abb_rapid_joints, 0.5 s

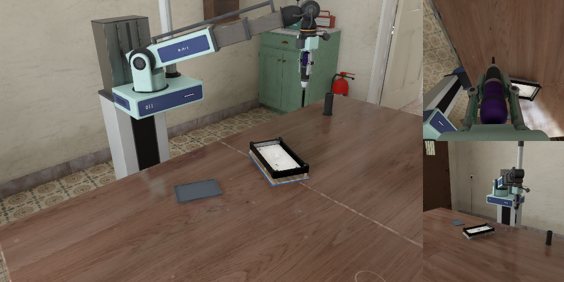R joints -43 105 113 113 0 -105 -38, 537 451 281, 0 0 -100, 99 -17 0, 32. Torso joints 605. Base. Camera 1396 -670 658, -72 53 -44, 61 79 -5
MoveAbsJ [-42.8,104.7,113.1,112.8,-0.3,-104.7,-37.5], vmax, fine, tool0;
g_MoveTo 32.4;
Set_torso [605.0];
Set_base [0.0,0.0,0.0];

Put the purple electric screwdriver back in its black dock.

MoveAbsJ [-51.4,103.8,150.8,150.5,-0.1,-103.7,-28.9], vmax, fine, tool0;
g_MoveTo 22.6;
Set_base [0.0,-0.1,0.0];
